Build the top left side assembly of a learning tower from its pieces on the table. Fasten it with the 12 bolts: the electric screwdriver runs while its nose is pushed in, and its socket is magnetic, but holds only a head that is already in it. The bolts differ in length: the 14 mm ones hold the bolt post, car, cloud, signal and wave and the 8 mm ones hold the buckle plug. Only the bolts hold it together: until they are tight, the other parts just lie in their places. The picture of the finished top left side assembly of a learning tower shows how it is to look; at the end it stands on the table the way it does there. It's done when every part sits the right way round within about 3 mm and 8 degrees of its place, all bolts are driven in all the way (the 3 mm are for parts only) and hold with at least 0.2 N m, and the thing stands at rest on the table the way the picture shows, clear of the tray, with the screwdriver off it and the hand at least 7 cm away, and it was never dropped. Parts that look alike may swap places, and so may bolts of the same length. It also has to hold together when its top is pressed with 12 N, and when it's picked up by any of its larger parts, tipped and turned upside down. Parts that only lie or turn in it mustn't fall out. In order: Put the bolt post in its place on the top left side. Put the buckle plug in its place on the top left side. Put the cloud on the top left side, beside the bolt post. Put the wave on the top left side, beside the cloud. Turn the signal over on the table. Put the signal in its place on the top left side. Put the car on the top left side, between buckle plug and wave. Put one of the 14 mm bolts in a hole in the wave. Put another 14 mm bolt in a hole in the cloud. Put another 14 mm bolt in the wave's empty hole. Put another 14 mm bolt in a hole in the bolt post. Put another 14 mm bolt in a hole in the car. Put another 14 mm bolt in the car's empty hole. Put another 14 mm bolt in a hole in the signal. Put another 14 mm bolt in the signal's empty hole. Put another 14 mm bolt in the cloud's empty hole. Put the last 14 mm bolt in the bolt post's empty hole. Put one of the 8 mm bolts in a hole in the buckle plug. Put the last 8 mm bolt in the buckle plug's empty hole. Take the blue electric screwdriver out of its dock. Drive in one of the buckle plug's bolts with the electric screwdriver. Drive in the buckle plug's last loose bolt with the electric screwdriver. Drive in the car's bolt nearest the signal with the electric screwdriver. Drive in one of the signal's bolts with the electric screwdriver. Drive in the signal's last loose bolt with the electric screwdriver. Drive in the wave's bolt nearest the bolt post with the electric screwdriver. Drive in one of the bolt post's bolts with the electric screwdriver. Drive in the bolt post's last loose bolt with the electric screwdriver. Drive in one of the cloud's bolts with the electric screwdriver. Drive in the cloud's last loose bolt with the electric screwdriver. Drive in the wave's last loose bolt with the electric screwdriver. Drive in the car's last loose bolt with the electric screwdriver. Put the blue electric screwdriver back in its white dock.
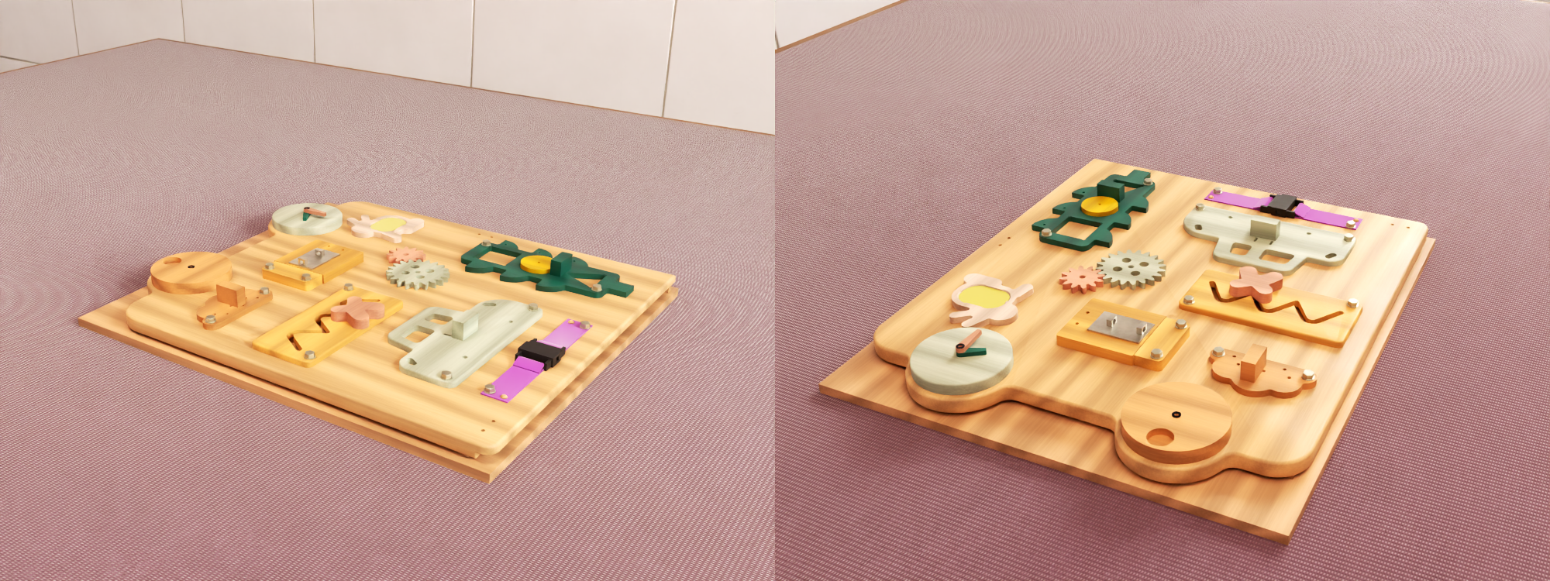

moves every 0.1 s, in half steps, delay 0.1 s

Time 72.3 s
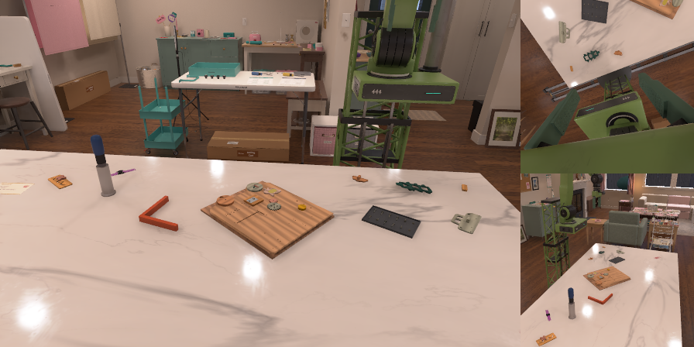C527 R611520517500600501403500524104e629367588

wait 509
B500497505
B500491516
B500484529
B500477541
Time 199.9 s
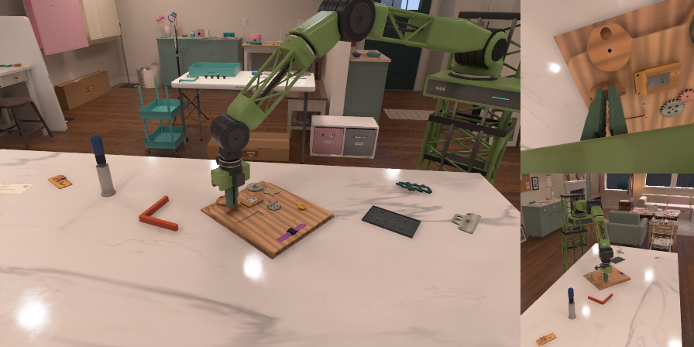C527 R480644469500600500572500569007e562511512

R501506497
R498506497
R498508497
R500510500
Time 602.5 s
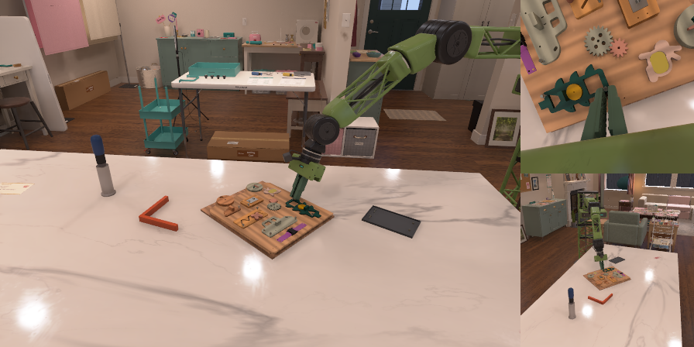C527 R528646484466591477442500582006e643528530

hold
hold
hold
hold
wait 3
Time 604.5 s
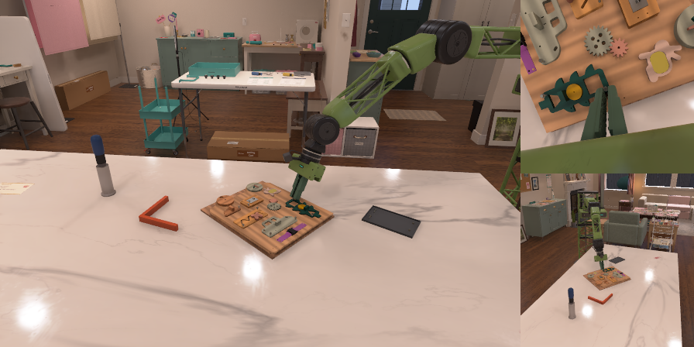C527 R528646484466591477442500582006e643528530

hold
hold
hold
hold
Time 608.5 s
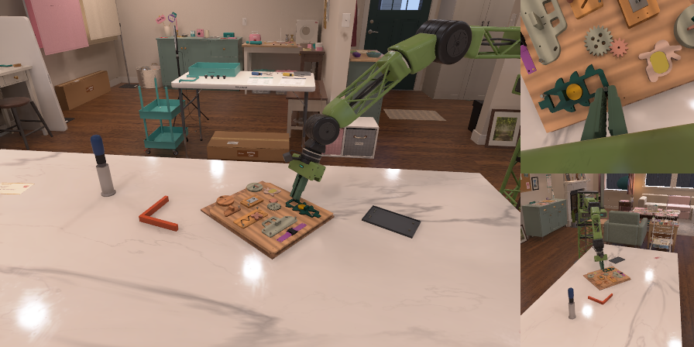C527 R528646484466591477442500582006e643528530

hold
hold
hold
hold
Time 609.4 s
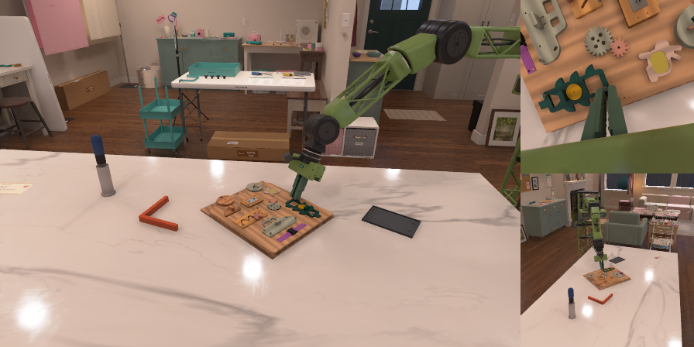C527 R528646484466591477442500582006e643528530

hold
hold
hold
hold
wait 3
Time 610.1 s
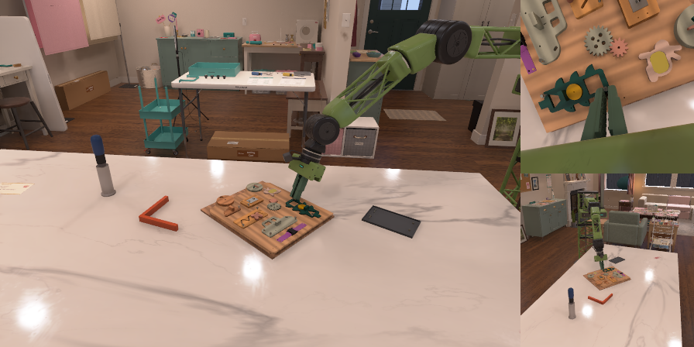C527 R528646484466591477442500582006e643528530

hold
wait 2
R500502500
R500498500
hold
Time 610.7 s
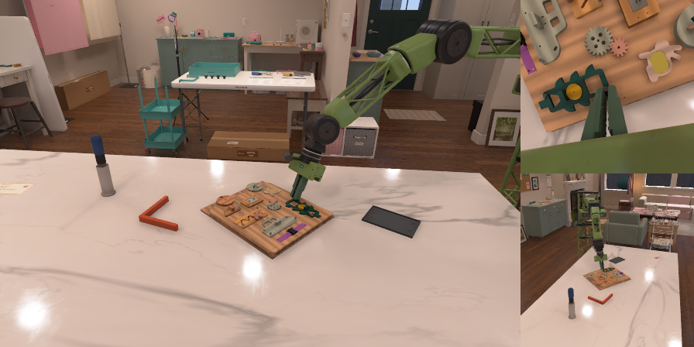C527 R528646484466591477442500582006e643528530

R498498501498500501515
R498498501498500501504
R500498500500500500500
R501492497
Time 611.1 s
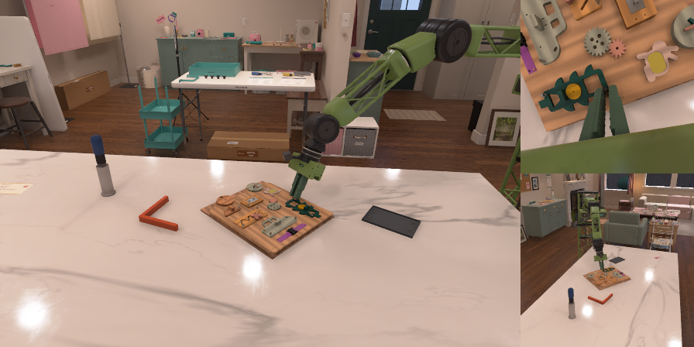C527 R528646484466591476442500582010e643527530

R499476498
R497456499
R497448499
R498452501
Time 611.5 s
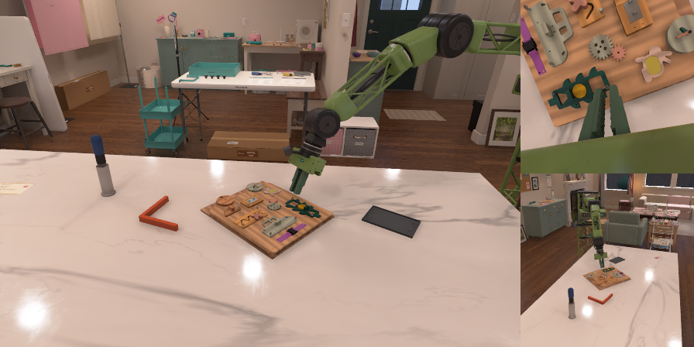C527 R527638484466591476442500582010e643521530

R501468502
R500486500
R500494500
hold
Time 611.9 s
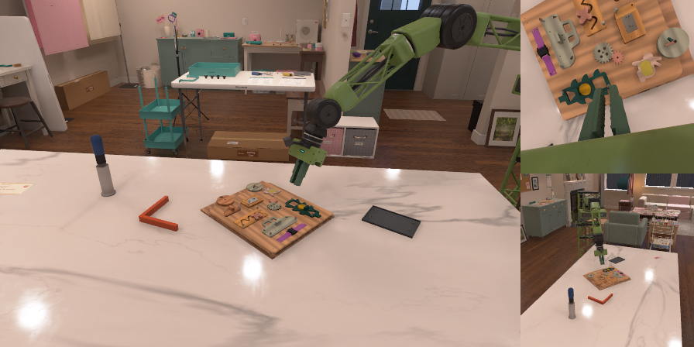C527 R528633484466591476442500582010e644517531

hold
hold
B501499501
B506496504
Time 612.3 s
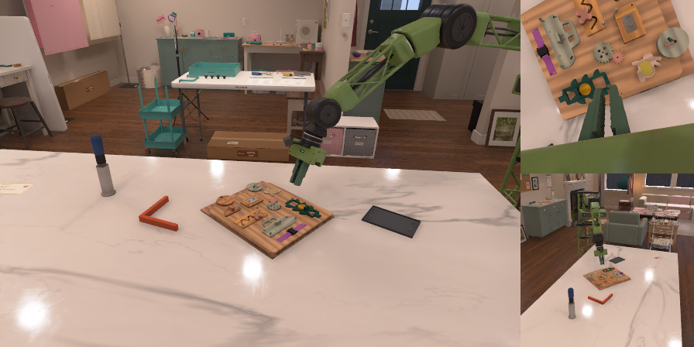C527 R528633484466591476442500582010e644517531

B516492508
B526487514
B535481519
B542476524
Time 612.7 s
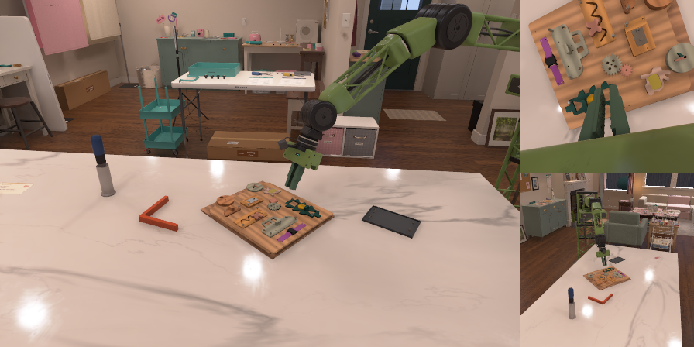C527 R521633474467591475439500579010e635517525

B548472527
B552469530
B554466531
B555463532
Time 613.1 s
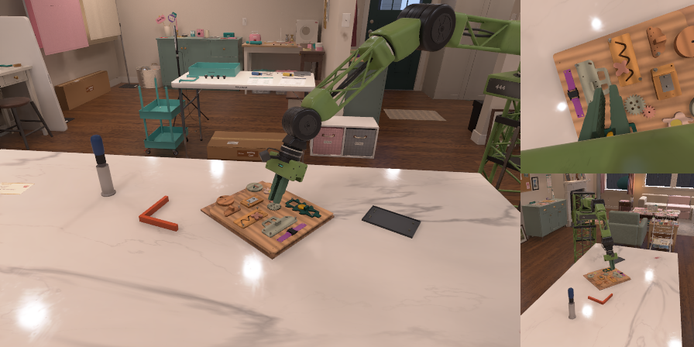C527 R506633452469591472432500574010e615517513

B554462532
B551463531
B546464529
B540467526
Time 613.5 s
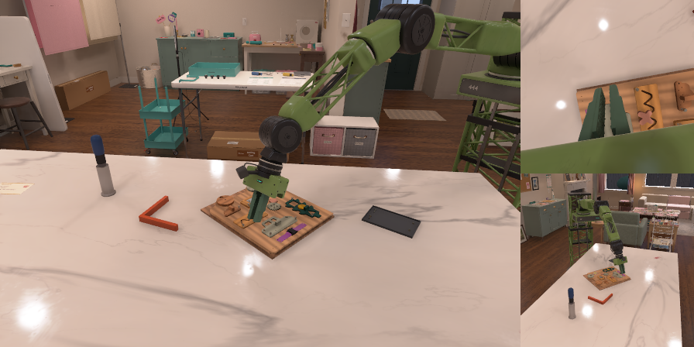C527 R493634430472591470426500567010e596517501

B534471522
B527476518
B519483513
B511491507
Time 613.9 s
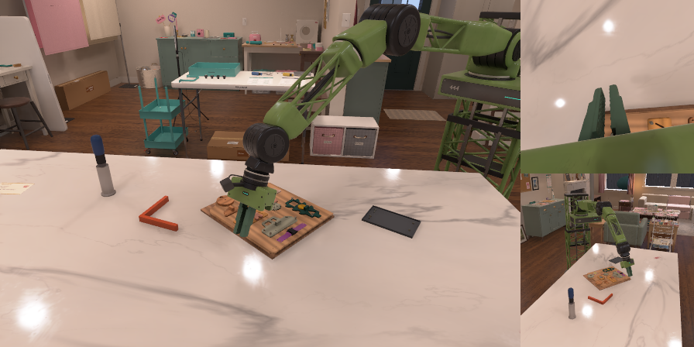C527 R487634417474591468422500563010e586517494

hold
hold
hold
hold
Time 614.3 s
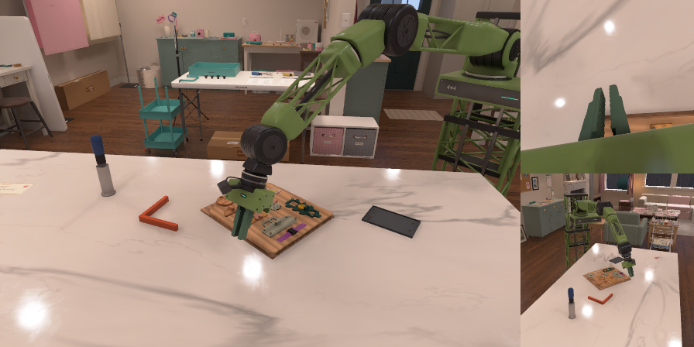C527 R487633416474591468422500562010e585517493

hold
hold
hold
hold
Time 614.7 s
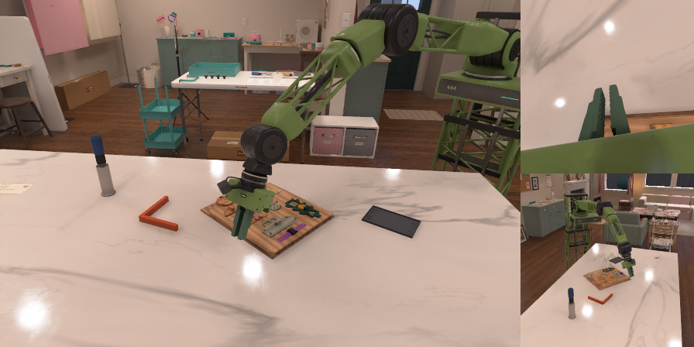C527 R487633416474591468422500562010e585517493

hold
hold
hold
hold
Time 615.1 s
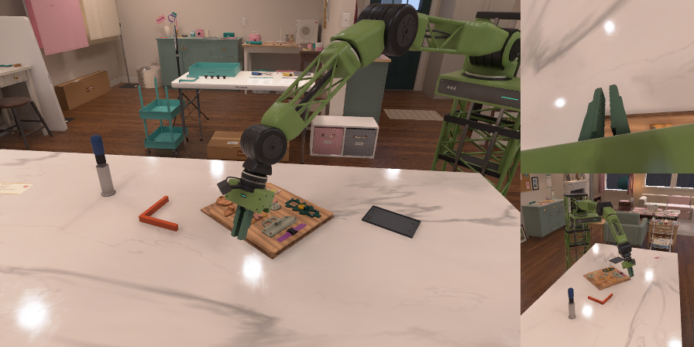C527 R487633416474591468422500562010e585517493

hold
hold
hold
hold
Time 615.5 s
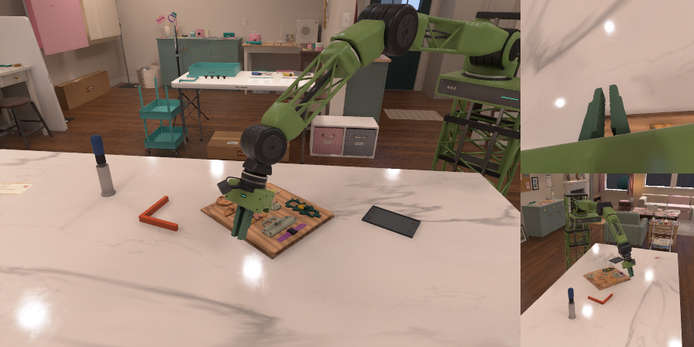C527 R487633416474591468422500562010e585517493

hold
hold
hold
hold
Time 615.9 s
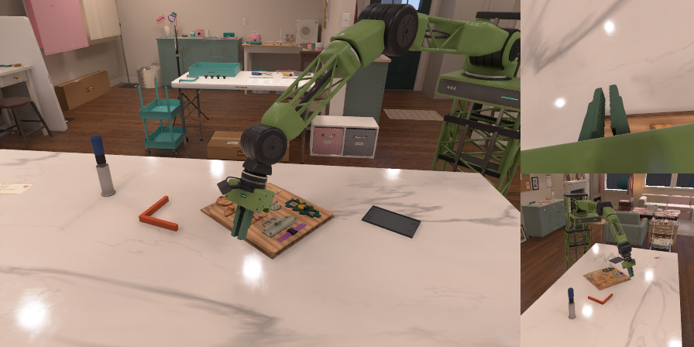C527 R487633416474591468422500562010e585517493

hold
hold
hold
hold
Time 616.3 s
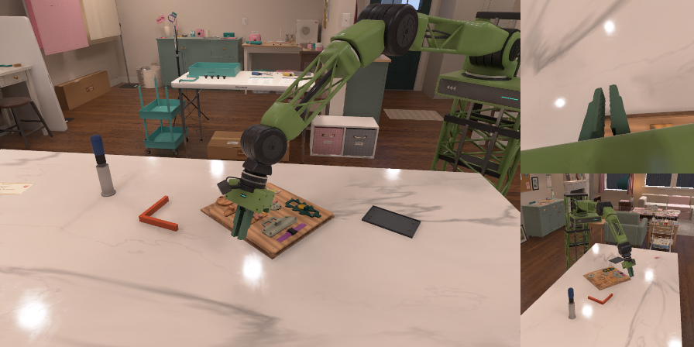C527 R487633416474591468422500562010e585517493

hold
hold
hold
R503500501500502500500
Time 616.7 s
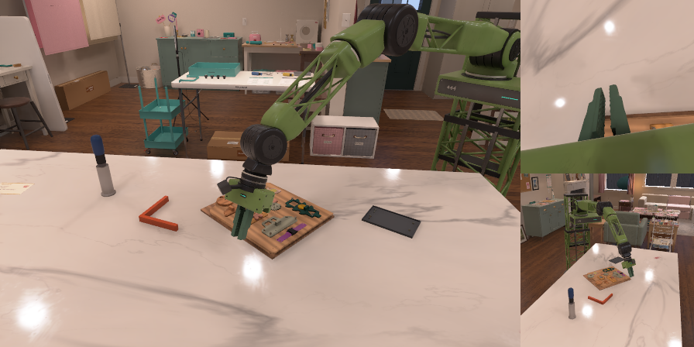C527 R487633416474591468422500562010e585517493

R511502505499508498500
R523502513498516497500
R541502525495528496500
R557500531492538496500
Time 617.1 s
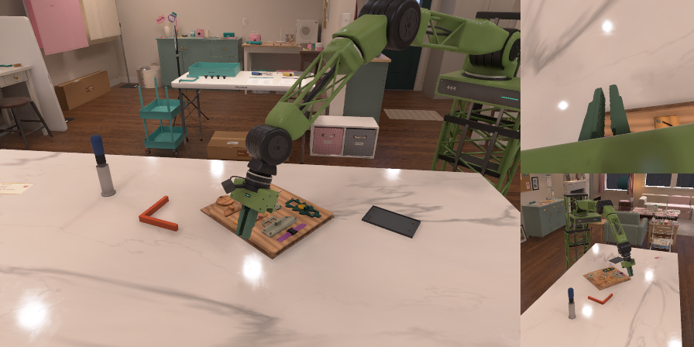C527 R492634419472591469430503572010e587509493

R572502539488548493500
R574508542486552493500
R570508542484548494500
R563506537485540496500
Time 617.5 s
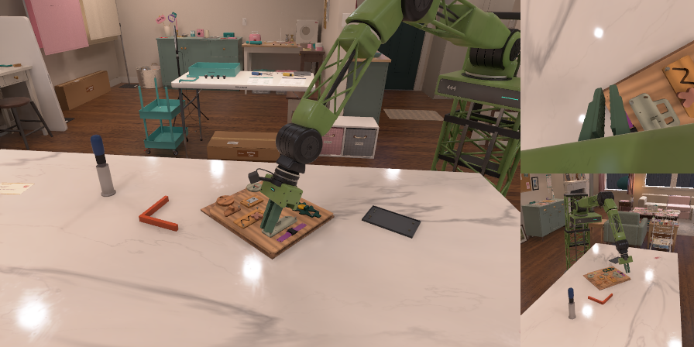C527 R507635427464589471461514591010e592493492

R560506532485536496500
R557504527485534496500
R552502528482532495500
R552500530481532496500
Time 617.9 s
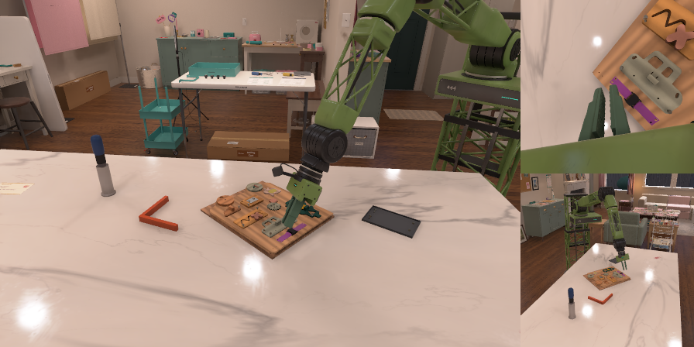C527 R520636434459586470486527595010e596484491

R557502534478534493500
R563502537476536492500
R570498540470540491500
R574498542463542489500
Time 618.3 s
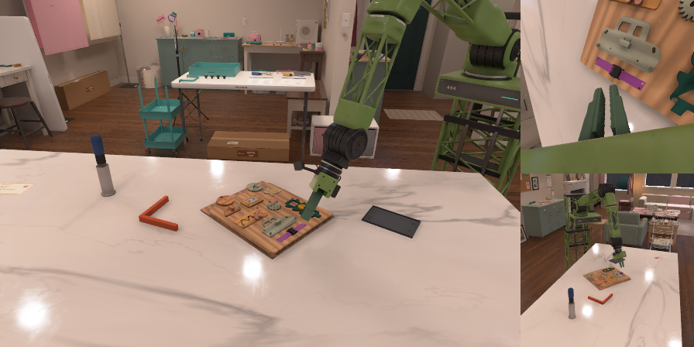C527 R534635442454582465514545588010e599478492

R576500545459544486500
R577502547458544485500
R578504544458544480500
R577506542456542477500
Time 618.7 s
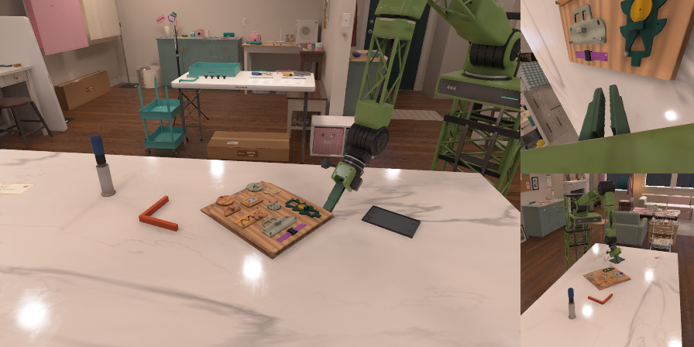C527 R551635451450575456546566560010e600475492

R578504544454540475500
R579502546453540474500
R576502548452538472500
R573504547453536469500
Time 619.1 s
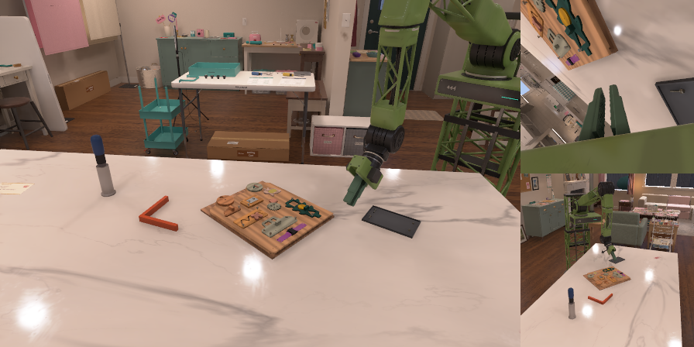C527 R568636461449567446571568518010e598478493

R571502544453536466500
R572502543455534465500
R572504543454534464500
R568506544455532462500
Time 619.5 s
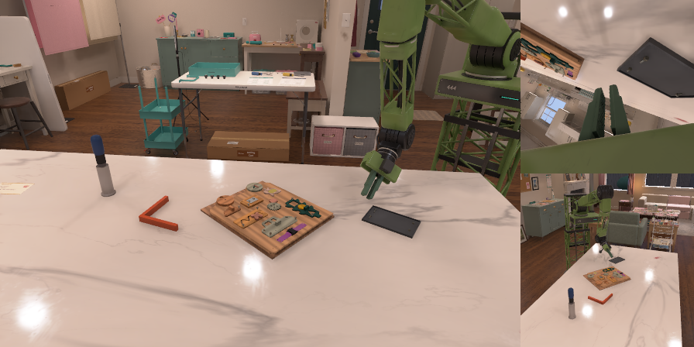C527 R584636471450560437586545476010e593486494

R561514541460528466500
R548520535467524472500
R533522524477518480500
R518518512487510487500
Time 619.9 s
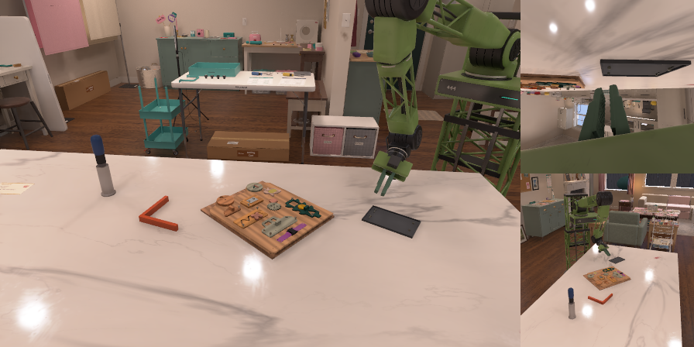C527 R595639479450554432586518451010e588499494

R508510504494504494500
hold
hold
hold
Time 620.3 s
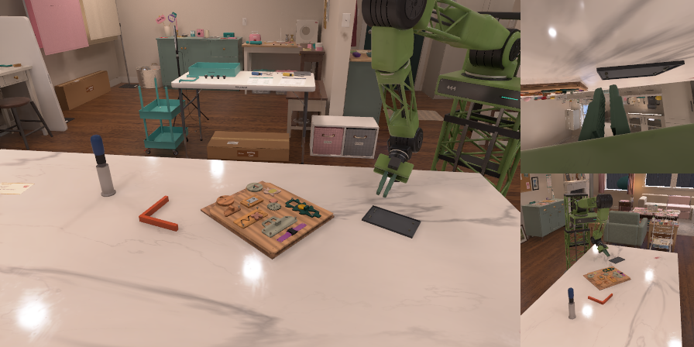C527 R596640479451554432585514449010e588501494

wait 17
R497504495
R491508487
R485514478
R481518472499498498500
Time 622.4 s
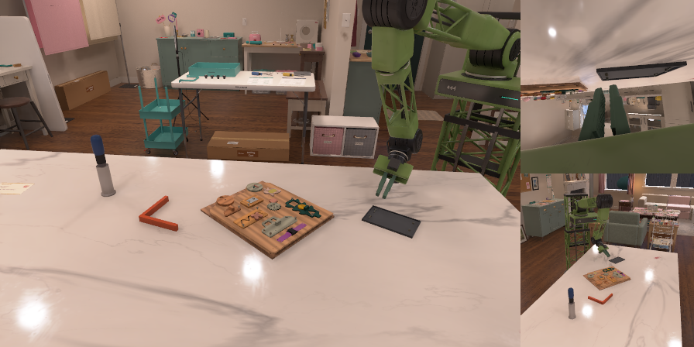C527 R595641477451554432585514449010e589502493

R480520470
R483518475
R489516483
R491514489
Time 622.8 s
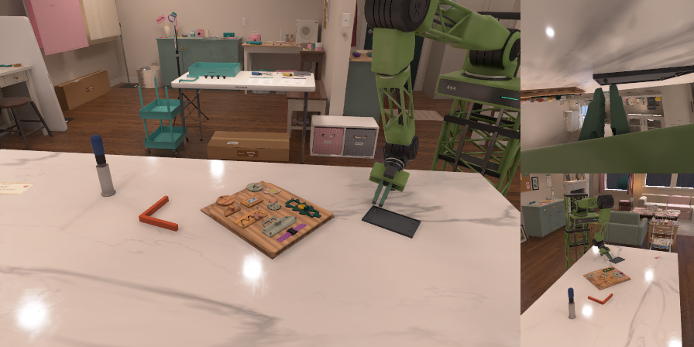C527 R591645471452554431586513450010e589503491

R494510494
R499506498
R500504500
hold
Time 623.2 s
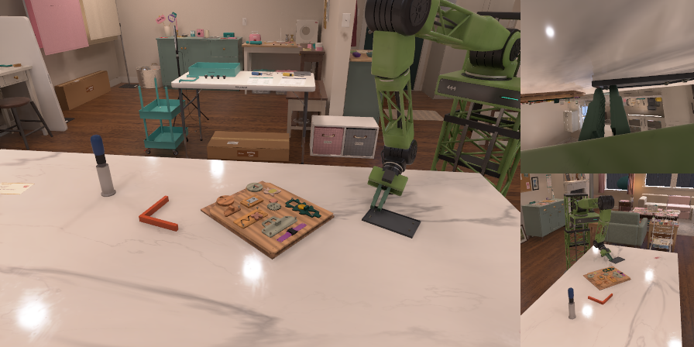C527 R590647470452554431586513450010e589505491

hold
R500502500500500500490
hold
hold
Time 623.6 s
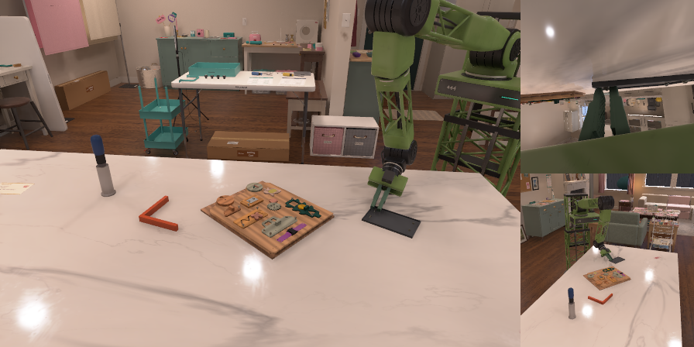C527 R590648470451554431586513450006e589505491

hold
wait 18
R502500499
R502494499
R499486498
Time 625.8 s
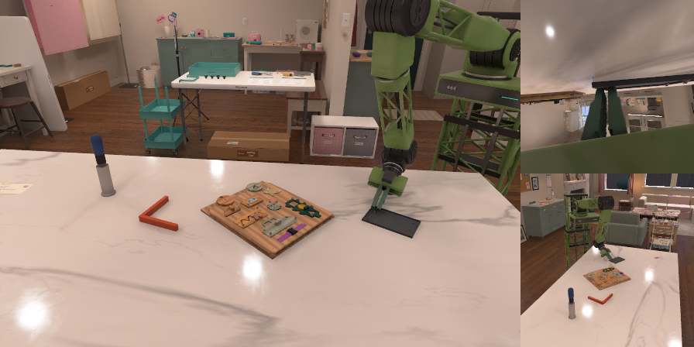C527 R590647470452554431586513450006e590504491

R497472499
R496460498
R486460497498494501500
R472468497498486504500
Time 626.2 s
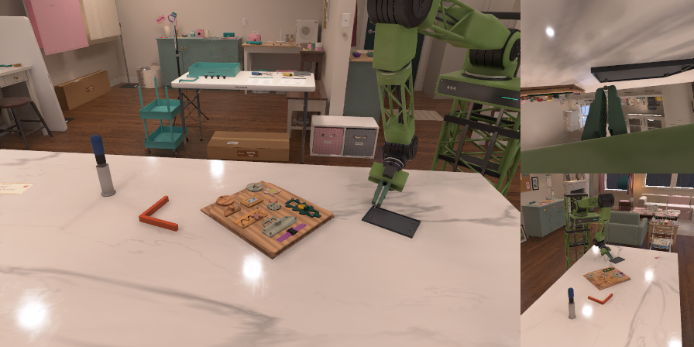C527 R589641470452554431586513451006e590496493

R447480497497478507500
R432490495497470509500
R419496494496462515500
R415498495497458521500
